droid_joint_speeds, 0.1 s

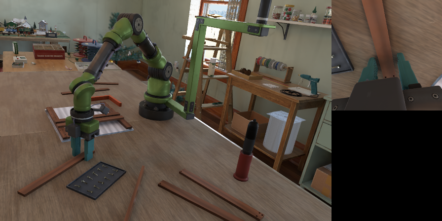R joints -30 46 6 85 -21 57 -12, 411 276 13, 0 0 -100, 57 -82 0, 40. Camera 584 1042 476, -49 -80 -36, -87 48 11

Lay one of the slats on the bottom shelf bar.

[0.00, 0.00, 0.00, 0.00, 0.00, 0.00, 0.00, 1.00]
